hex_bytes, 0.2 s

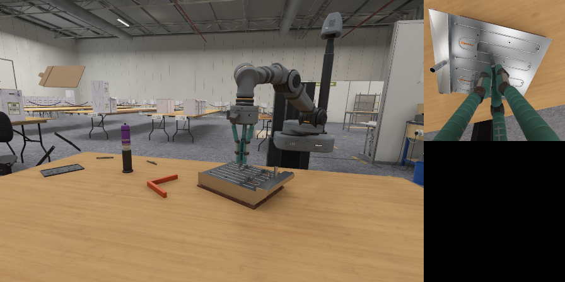R 116 208 721, 0 100 0, -97 0 -23, 10. Base. Camera 1086, 0 19 98, 100 -2 0

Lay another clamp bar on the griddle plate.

7F88AF7FE81880F9C9FFF800800800
